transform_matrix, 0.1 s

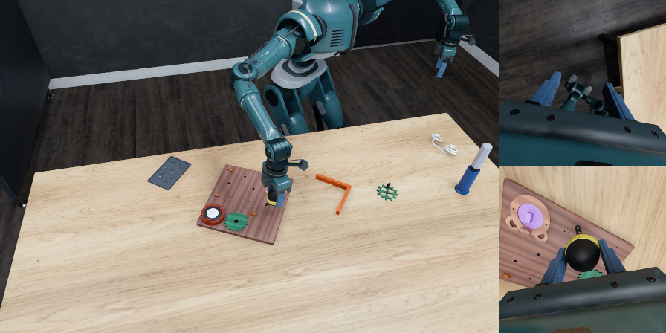R 364 -661 85, 0 -1 -100, 93 -37 0, 52. L 421 319 153, 0 0 -100, 48 -88 0, 70. Base. Camera 877 -1278 1044, -50 49 -72, 71 71 -1
right matrix: 0.368 0.930 -0.001 0.364 0.930 -0.368 -0.005 -0.661 -0.005 0.001 -1.000 0.085; gripper: 0.052
left matrix: 0.877 0.481 0.000 0.421 0.481 -0.877 0.001 0.319 0.000 -0.001 -1.000 0.153; gripper: 0.070
base: 0.000 0.000 0.000

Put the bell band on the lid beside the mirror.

right matrix: 0.108 0.994 0.000 0.359 0.994 -0.108 -0.006 -0.664 -0.006 0.001 -1.000 0.083; gripper: 0.042
